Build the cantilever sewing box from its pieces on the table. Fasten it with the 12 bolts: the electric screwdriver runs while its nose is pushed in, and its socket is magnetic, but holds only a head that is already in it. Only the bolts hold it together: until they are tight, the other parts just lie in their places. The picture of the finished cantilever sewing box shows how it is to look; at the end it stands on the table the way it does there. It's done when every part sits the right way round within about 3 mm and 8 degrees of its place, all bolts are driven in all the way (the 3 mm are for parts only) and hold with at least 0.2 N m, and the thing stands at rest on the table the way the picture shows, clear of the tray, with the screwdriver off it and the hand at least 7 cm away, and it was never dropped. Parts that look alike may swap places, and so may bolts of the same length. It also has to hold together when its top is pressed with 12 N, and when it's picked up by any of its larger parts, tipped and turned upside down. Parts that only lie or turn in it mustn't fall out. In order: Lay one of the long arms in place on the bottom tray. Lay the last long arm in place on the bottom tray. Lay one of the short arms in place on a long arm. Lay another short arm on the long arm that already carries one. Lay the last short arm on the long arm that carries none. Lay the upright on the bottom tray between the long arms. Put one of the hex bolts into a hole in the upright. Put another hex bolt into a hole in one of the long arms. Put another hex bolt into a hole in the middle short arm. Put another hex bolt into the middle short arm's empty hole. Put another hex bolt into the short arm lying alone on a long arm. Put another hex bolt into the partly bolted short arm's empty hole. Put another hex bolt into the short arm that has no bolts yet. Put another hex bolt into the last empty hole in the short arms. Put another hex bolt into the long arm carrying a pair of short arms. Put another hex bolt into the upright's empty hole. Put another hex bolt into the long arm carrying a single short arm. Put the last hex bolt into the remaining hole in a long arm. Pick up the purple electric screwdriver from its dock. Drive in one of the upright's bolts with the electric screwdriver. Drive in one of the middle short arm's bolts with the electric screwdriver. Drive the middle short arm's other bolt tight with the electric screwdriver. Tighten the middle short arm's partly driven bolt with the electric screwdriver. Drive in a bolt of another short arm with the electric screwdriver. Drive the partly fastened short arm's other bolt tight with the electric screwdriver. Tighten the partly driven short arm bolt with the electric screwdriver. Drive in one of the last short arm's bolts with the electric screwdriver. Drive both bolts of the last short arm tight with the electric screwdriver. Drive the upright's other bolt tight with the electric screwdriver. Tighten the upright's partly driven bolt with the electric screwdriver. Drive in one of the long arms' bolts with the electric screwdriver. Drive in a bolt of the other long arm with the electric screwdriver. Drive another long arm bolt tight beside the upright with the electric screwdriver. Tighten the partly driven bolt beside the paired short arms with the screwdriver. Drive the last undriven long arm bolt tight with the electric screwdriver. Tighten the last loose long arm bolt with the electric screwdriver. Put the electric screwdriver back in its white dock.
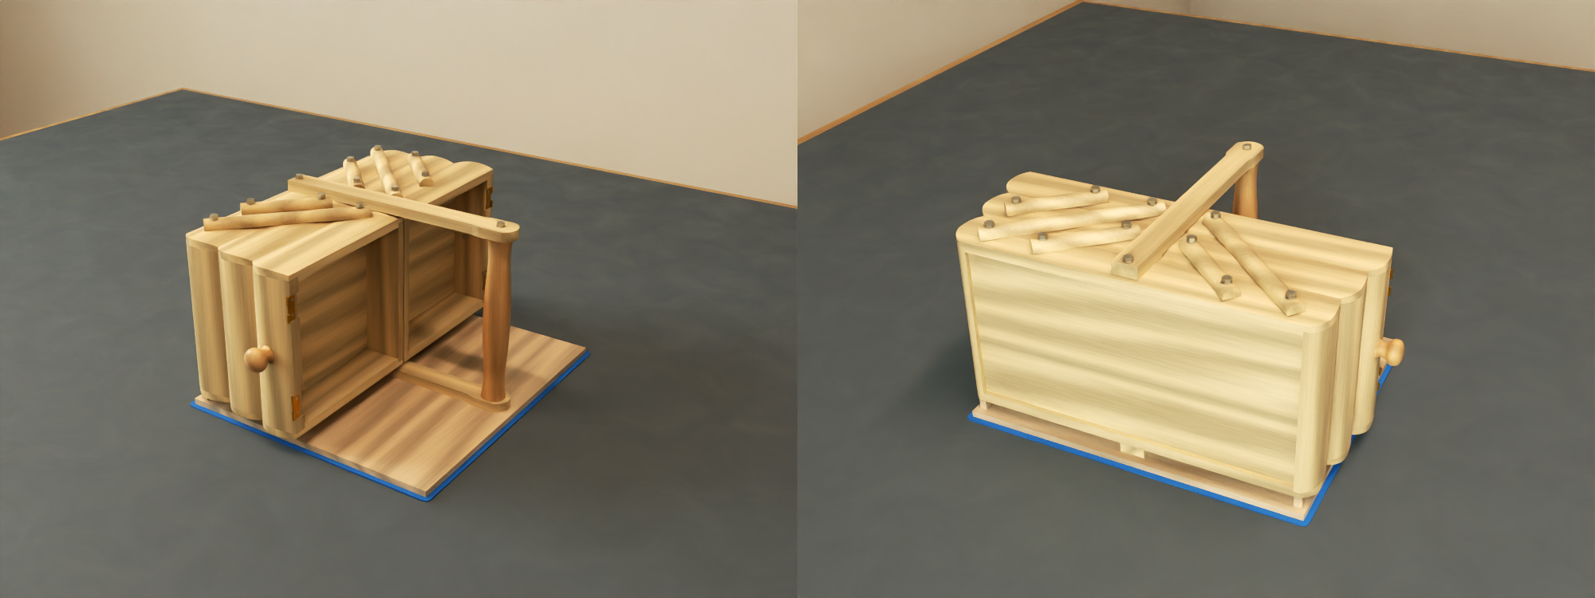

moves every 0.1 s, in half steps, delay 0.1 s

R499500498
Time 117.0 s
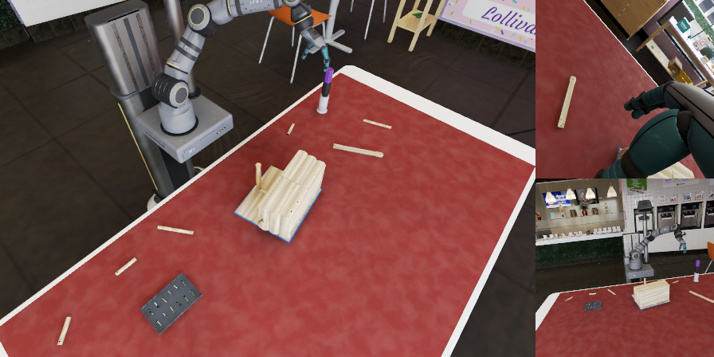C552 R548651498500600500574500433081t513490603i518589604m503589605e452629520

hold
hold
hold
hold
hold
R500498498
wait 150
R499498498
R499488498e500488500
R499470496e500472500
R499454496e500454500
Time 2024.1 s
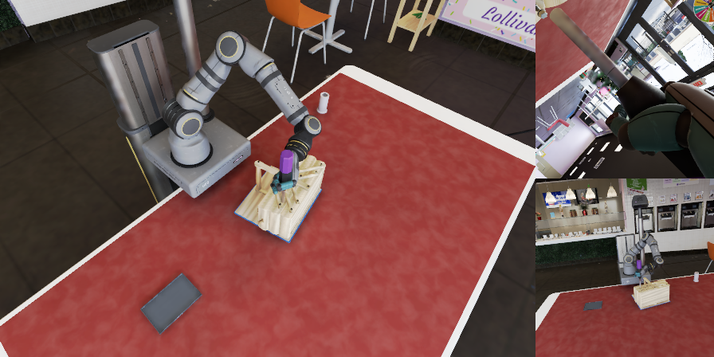C552 R507667375412512454547509412000t531555585i516528562m505528561e482621463

R493506494
R499504498m500510486
R500504498
hold
R498502500
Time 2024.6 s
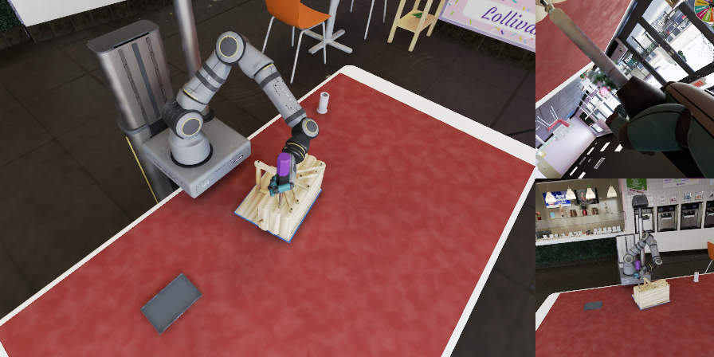C552 R506669374412511454547509412000t531555585i516528562m505528561e482621463

R498502500
hold
R499502498
hold
hold
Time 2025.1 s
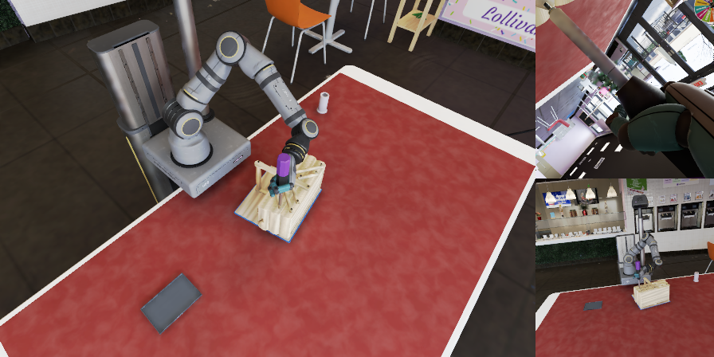C552 R506669374412512454547509412000t531555585i516528562m505528561e482621463

hold
hold
Rm499510486
hold
hold
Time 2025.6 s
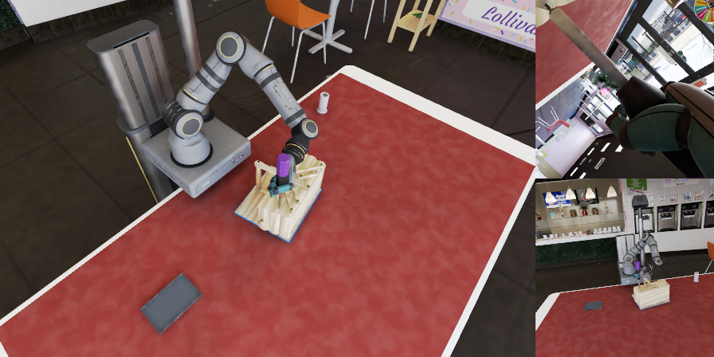C552 R506669374412512454547509412000t531555585i516528562m504528561e482621463

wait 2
Rm500510486
Ri502508481
Rm501510486
hold
R500500498
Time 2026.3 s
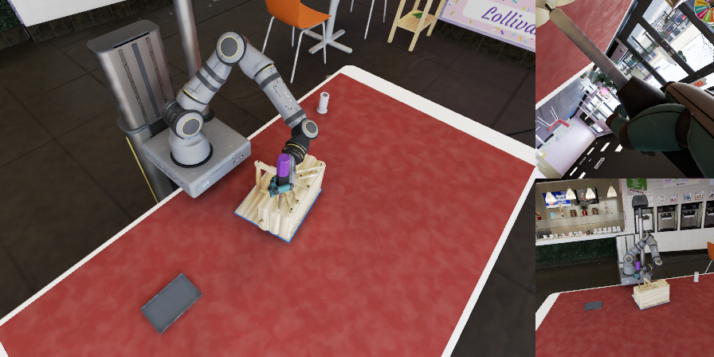C552 R506669374412512454547509412000t531555585i516528562m504528561e482621463

hold
hold
hold
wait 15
Rm499510486
hold
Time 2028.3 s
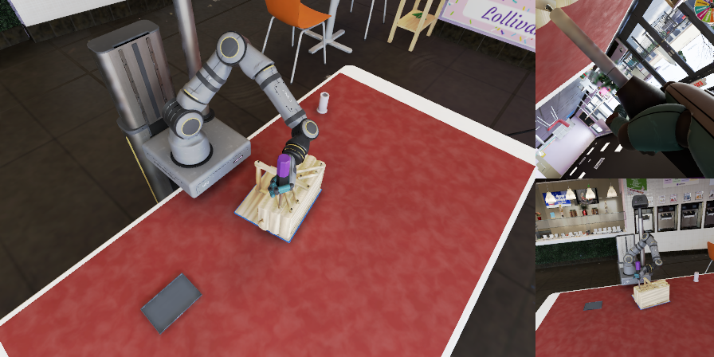C552 R506670374412511454547509412000t531555585i516528562m505528561e483621463

hold
hold
hold
Rm500510486
hold
hold
Ri501508481
Rm501510486
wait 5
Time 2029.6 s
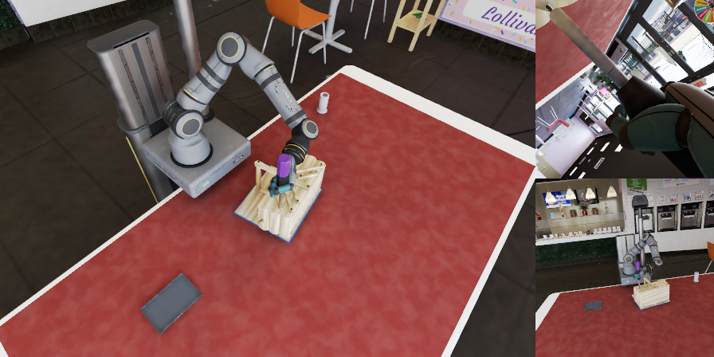C552 R506670374412511454547509412000t531555585i516529562m505528561e483621463

hold
hold
hold
hold
Rm500510486
hold
hold
hold
hold
Ri502508481
hold
hold
Rm499510486
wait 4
R499500498m500510486
R497502497
hold
Rm501510486
hold
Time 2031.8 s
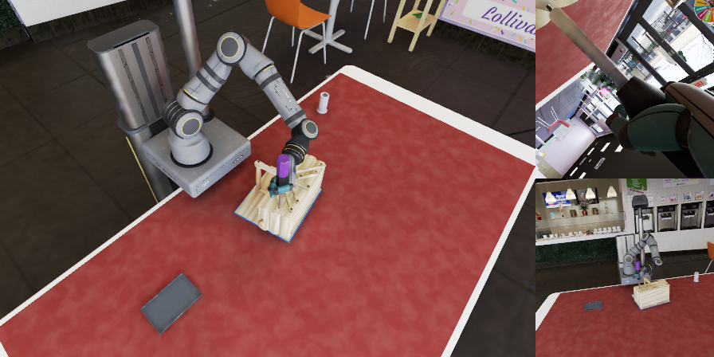C552 R506670374412512454547509412000t531555585i516528562m504528561e483621463

hold
hold
hold
hold
Ri501508481
hold
hold
hold
hold
hold
hold
Rm500510486
hold
Rt497508495
Ri502508481
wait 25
Rt498507495
hold
hold
Rt498507496
hold
hold
hold
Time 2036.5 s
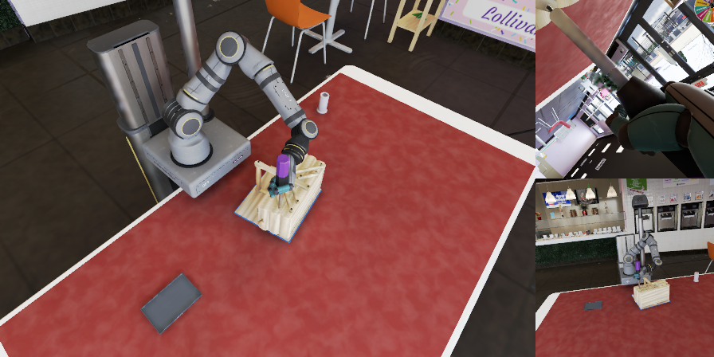C552 R506670374412513454547509412000t531555585i516528562m504528561e482621463

Rm499510486
hold
R499502498
R499504498
R499506498m500510486
R497506497
R497506497
Rm501510486
hold
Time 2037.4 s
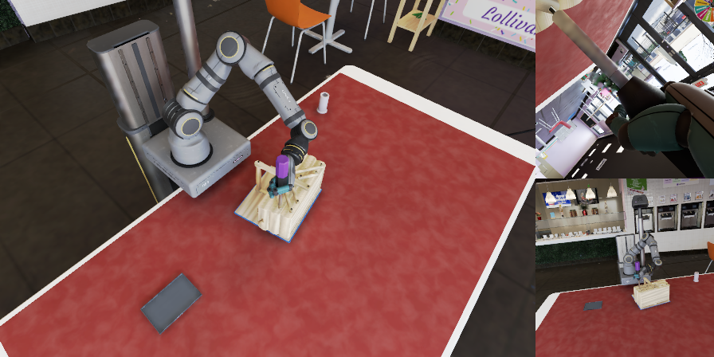C552 R505671374412513454547509412000t531555585i516528562m504528561e483621463

hold
hold
hold
hold
hold
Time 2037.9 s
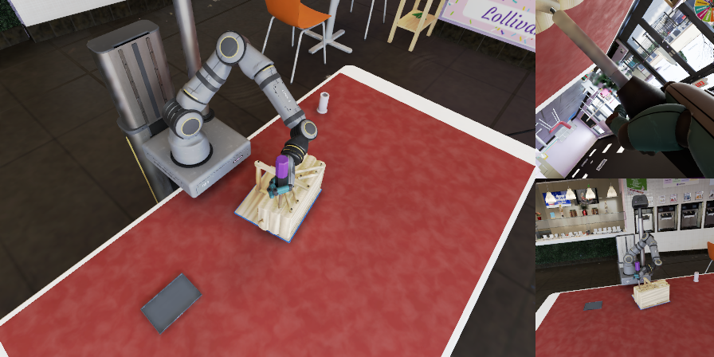C552 R505671374412513454547509412000t531555585i516528562m505528561e482621463

hold
Rt497507496
hold
hold
R500498498
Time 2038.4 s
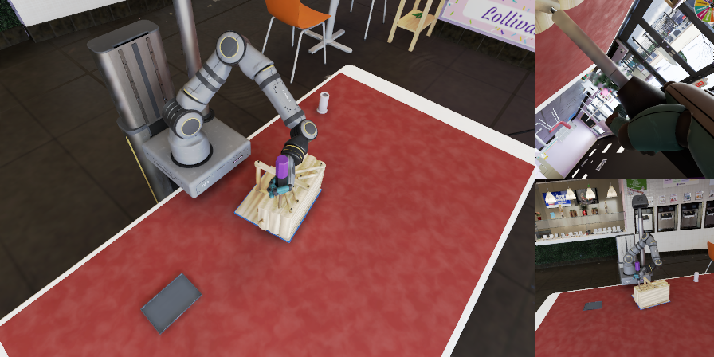C552 R505671374412513454547509412000t531555586i516528562m505528561e482621463

R500496498
R500494498
R501496496
hold
R500496498
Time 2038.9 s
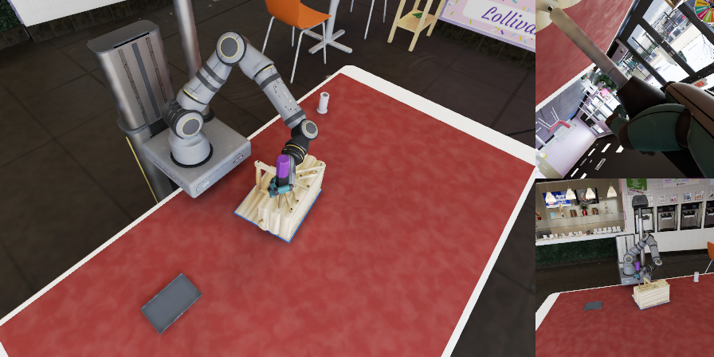C552 R506670374412512454547509412000t531555586i516528562m505528561e482621463

hold
Ri501508481
hold
R499498498
hold
hold
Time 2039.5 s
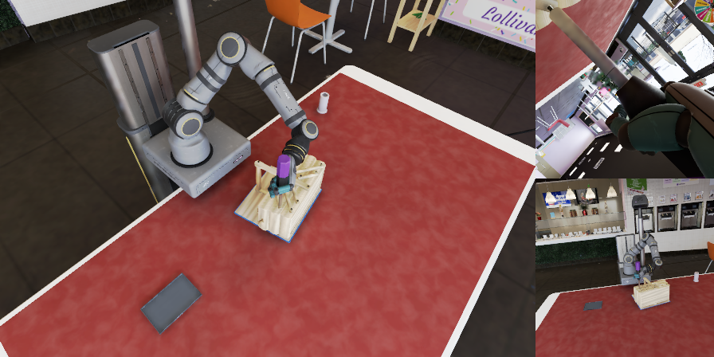C552 R506670374412511454547509412000t531555586i516529562m505528561e483621463

Rm499510486
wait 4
Ri502508481
Rm500510486
hold
Rm501510486
hold
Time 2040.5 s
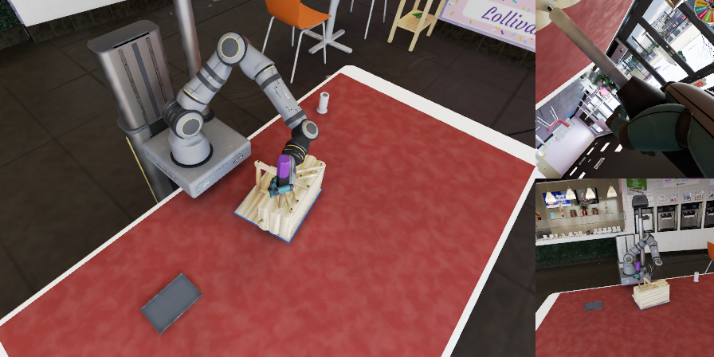C552 R506670374412511454547509412000t531555586i516529562m504528561e483621463

hold
hold
hold
hold
Rt498508495
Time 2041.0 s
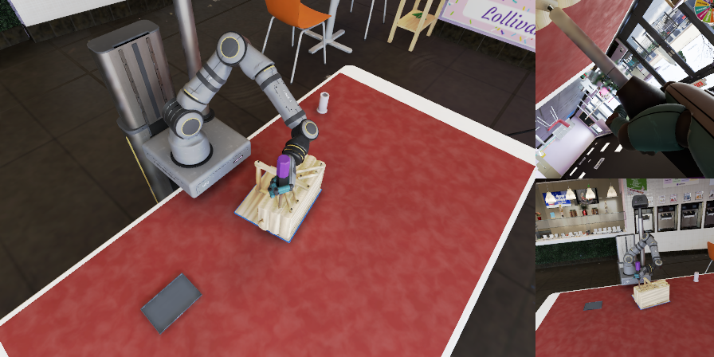C552 R506670374412511454547509412000t531555586i516529562m505528561e483621463

hold
hold
hold
hold
hold
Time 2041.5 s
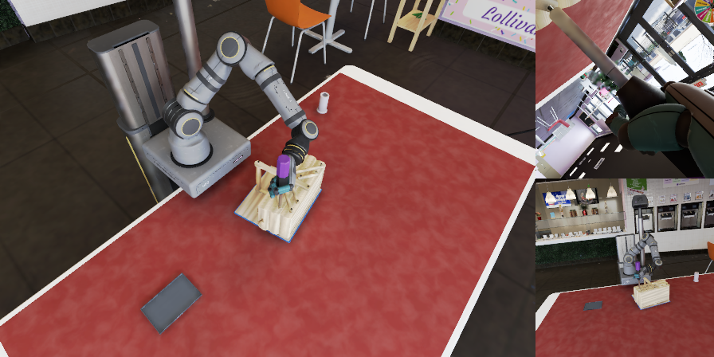C552 R506670374412511454547509412000t531555586i516529562m505528561e483621463

hold
hold
hold
Rm500510486
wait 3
Rt497507495
Ri501508481m499510486
hold
hold
Rt497507496
hold
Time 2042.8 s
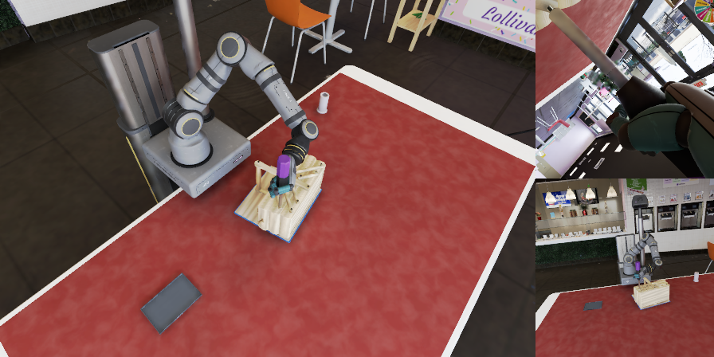C552 R506670374412511454547509412000t531555585i516529562m504528561e483621463

hold
hold
Rm501509486
hold
Ri502508481
hold
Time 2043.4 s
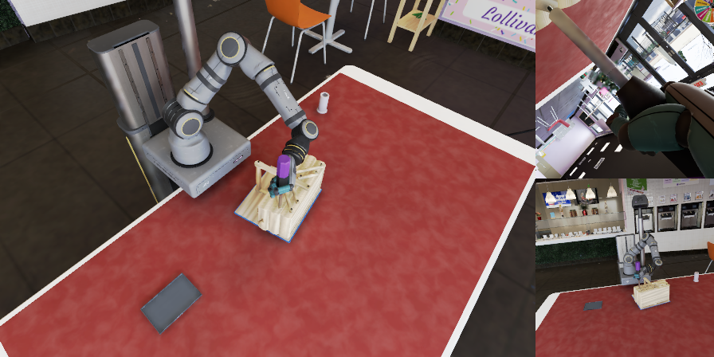C552 R506670374412511454547509412000t530555585i516529562m505528561e483621463

hold
hold
hold
R499500498
R499502498
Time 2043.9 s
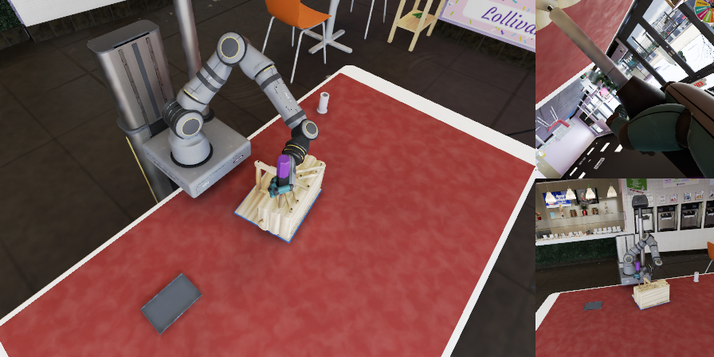C552 R506670374412511454547509412000t531555585i516529562m505528561e483621463

R499504498
R499506498
R499508498
R499508498
hold
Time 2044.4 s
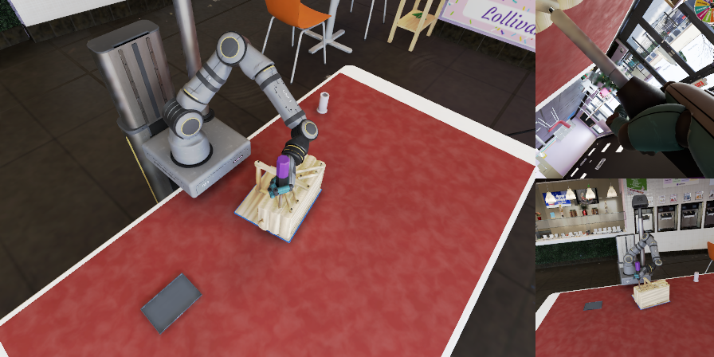C552 R506671374412512454547509412000t531555585i516529562m505528561e483621463

hold
R499504498
hold
R499504498
Rm500510486
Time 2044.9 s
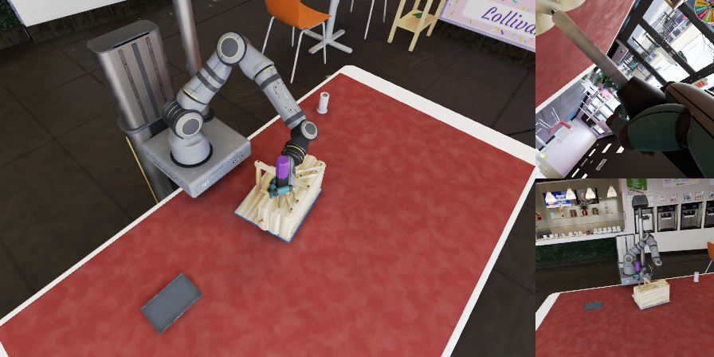C552 R505671374412513454547509412000t531555585i516529562m505528561e483621463

hold
R499504498t498506496
hold
hold
R499506498
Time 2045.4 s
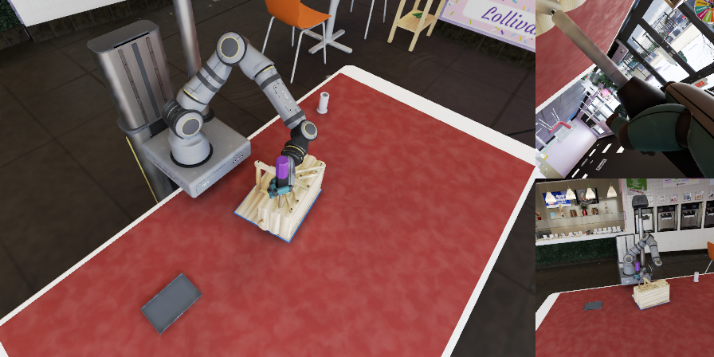C552 R505671374412513454547509412000t531555585i516528562m505528561e483621463

hold
hold
hold
Rt498507496
hold
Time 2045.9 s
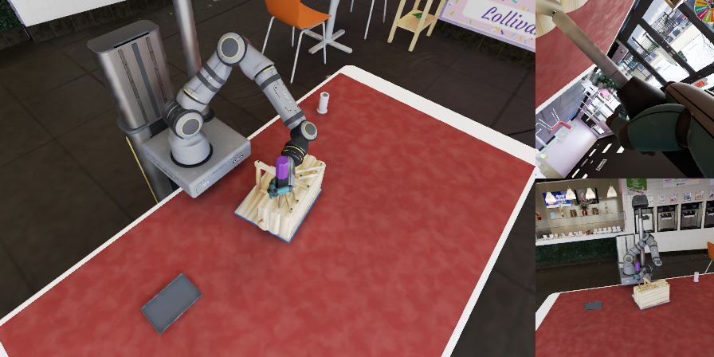C552 R505672374412513454547509412000t531555585i516528562m505528561e483621463

hold
hold
hold
R499504498
hold
